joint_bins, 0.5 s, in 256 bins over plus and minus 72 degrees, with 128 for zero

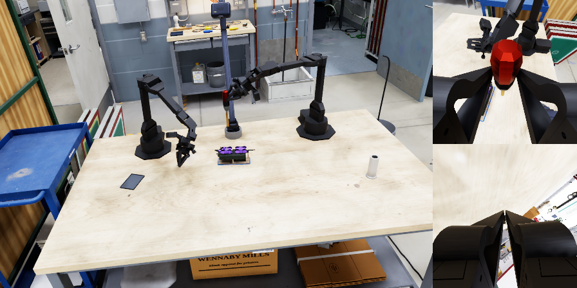R joints 56 5 129 -62 62 -16, 364 -302 83, 67 -40 -62, 73 49 48, 2. L joints 73 -2 91 17 37 159, 177 -32 319, 7 -82 -56, -100 -9 0, 30. Camera 1719 -132 1003, -85 1 -52, 7 99 -9

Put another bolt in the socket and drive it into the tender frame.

160 129 131 101 131 113 0 128 128 128 128 128 128 78
